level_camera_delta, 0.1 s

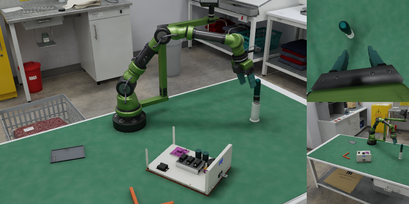R 403 671 1453, 33 94 4, 45 -11 -89, 59. Camera 905, -2 46 89, 100 4 0

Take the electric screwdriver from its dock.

R516488524506517498500
